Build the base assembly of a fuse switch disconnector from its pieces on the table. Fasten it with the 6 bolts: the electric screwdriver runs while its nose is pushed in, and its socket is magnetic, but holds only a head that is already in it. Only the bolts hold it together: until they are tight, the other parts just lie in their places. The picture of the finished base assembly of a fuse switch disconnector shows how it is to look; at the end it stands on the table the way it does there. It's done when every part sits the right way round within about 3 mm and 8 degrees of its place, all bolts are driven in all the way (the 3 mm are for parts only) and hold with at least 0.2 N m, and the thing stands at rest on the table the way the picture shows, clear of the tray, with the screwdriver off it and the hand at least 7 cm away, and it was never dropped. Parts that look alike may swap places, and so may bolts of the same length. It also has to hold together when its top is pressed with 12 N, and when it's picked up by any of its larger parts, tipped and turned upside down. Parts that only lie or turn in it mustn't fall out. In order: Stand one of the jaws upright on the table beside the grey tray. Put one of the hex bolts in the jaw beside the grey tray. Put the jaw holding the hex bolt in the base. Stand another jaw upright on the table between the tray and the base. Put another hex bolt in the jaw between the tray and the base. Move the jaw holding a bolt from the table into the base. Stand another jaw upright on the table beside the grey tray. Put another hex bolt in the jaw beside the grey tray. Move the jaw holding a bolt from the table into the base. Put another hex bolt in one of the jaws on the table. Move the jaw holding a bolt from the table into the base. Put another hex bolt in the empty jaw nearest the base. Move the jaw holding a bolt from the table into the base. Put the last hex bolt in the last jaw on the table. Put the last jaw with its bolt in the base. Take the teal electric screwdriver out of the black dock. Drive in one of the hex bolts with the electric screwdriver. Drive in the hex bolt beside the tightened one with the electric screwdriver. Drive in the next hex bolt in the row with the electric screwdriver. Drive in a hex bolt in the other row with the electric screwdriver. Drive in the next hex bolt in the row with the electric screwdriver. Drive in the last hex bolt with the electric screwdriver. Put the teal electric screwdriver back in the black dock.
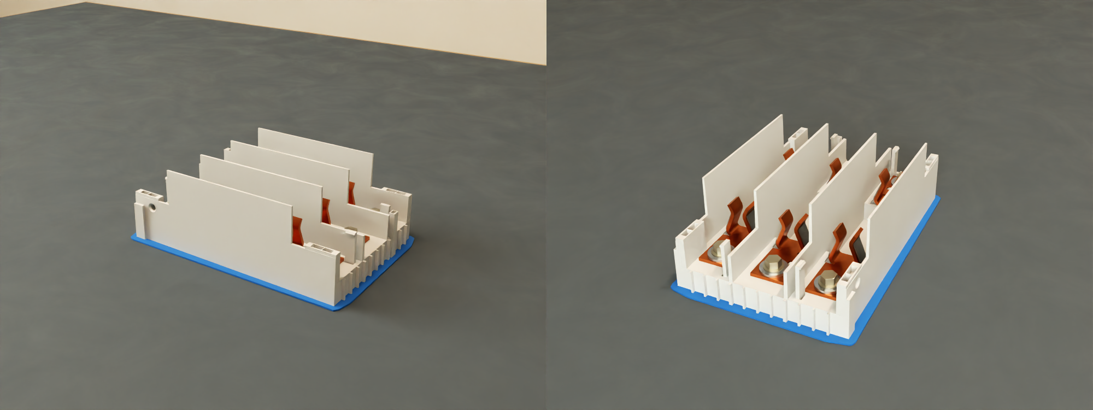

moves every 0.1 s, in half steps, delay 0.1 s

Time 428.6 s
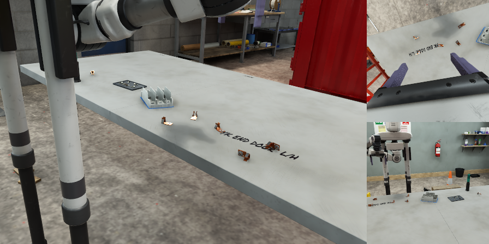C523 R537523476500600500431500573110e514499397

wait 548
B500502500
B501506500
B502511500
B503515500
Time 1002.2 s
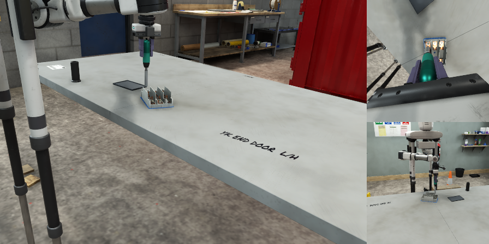C523 R463569587499600500588501548030e476509498

R498510508
R499518510
R499524510
R500526508
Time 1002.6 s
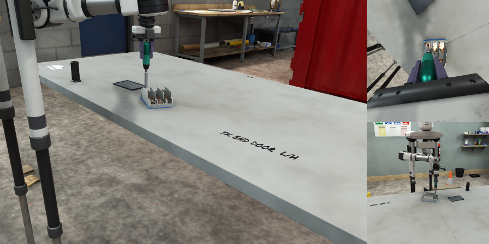C523 R463572589499600500588501548030e476510500

R502522504
R500514502
R500506500
R498504500
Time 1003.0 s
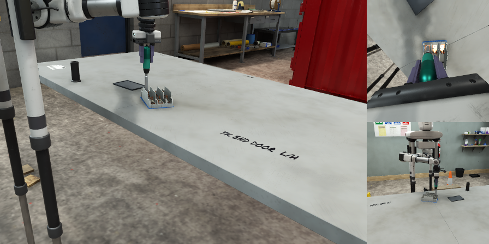C523 R463576590499600499588501548030e477512501

hold
R500504498
R500502496502500500500
R500502494
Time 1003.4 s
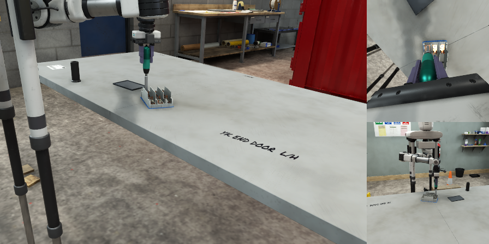C523 R463576589499600500588501548030e477512500

R498504494
hold
R500506498
hold
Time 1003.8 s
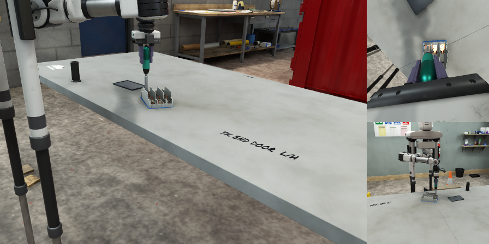C523 R463576589500600501588500548030e476512499

hold
hold
hold
hold
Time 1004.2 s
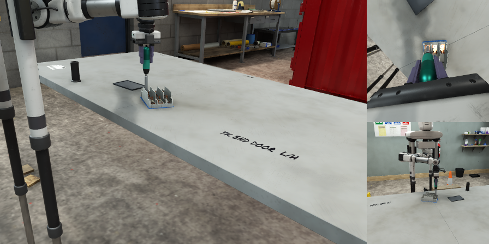C523 R463576589499600501588500548030e476512499

hold
hold
hold
hold
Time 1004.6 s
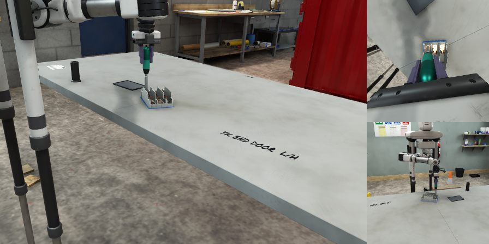C523 R463576589499600501588500548030e476512499

hold
hold
hold
hold
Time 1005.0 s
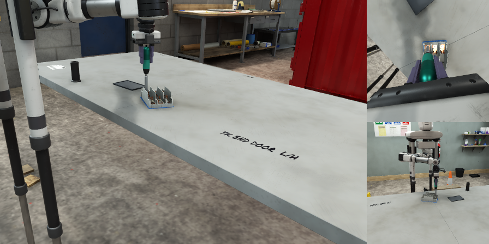C523 R463576589499600501588500548030e476512499

hold
hold
hold
hold
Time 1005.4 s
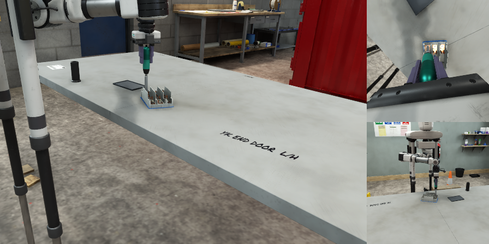C523 R463576589499600501588500548030e476512499

hold
hold
R500498498
R500490498
R500476496
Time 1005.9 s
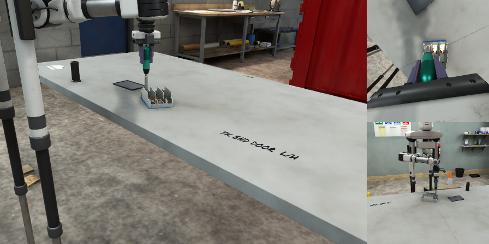C523 R463576589499600501588500548030e476512499

R500462494498500498500
R500462492
R500472494
hold
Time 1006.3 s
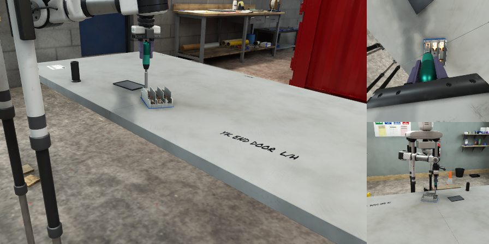C523 R463569588500600499588500548030e476508498

R500494500
R500498500498500500500
hold
hold
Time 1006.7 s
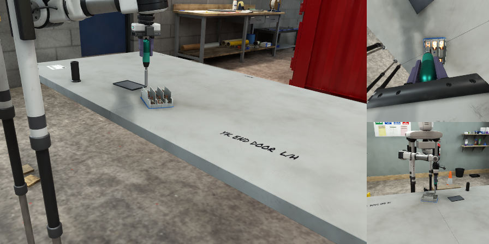C523 R463568587500600499588500548030e476507499

hold
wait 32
R498500500
R498504502
R498510506
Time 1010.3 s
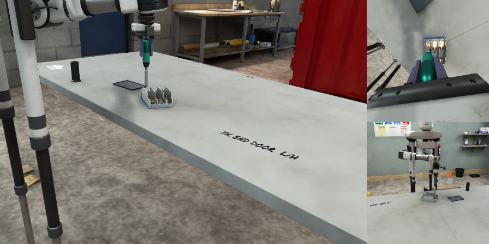C523 R463569588500600499588500548030e476508499

R499518510
R499526510
R500528508
R500524504
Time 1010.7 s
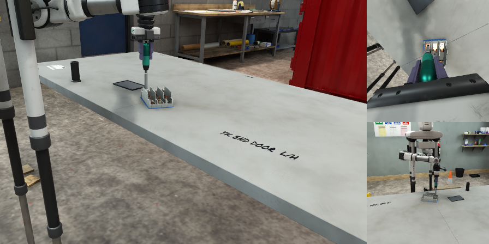C523 R463574589500600498588501548030e477510501

R500514502
R500506500
R500502500
hold
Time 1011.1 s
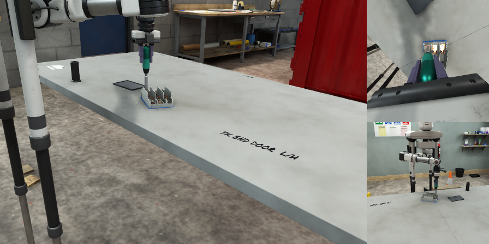C523 R463576590500600499588500548030e477511501

R500502498
R500502496
R500502494
hold
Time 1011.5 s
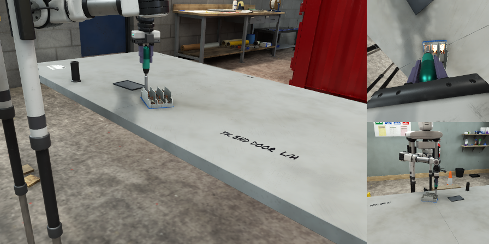C523 R463576589500600499588500548030e477511501

R500504496
R500506500
hold
hold
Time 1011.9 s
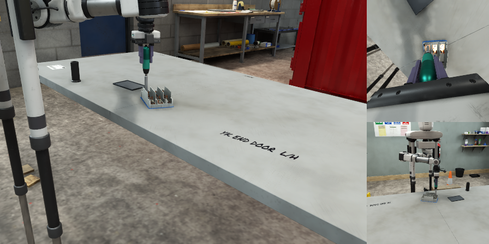C523 R463576589500600499588500548030e477511501

hold
hold
hold
hold
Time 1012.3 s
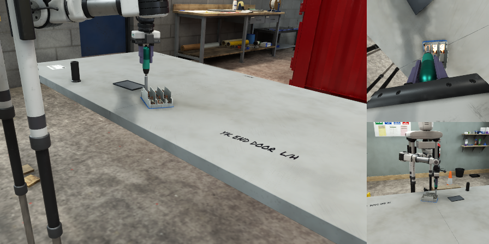C523 R463576589500600499588500548030e477511501

hold
hold
hold
hold
hold
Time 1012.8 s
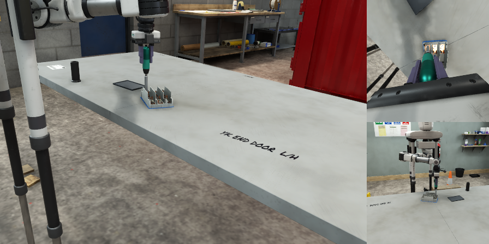C523 R463576589500600499588500548030e477511501

hold
hold
hold
hold
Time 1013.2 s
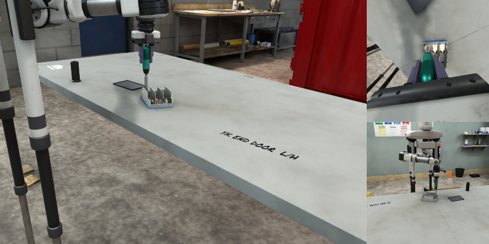C523 R463576589500600499588500548030e477511501

hold
hold
hold
hold
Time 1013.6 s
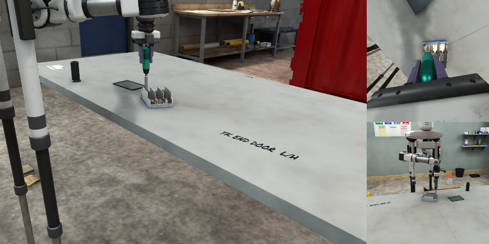C523 R463576589500600499588500548030e477511501

hold
hold
hold
hold
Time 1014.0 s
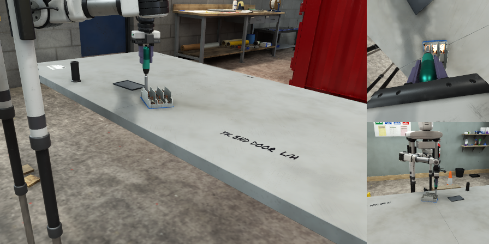C523 R463576589500600499588500548030e477511501

hold
hold
hold
hold
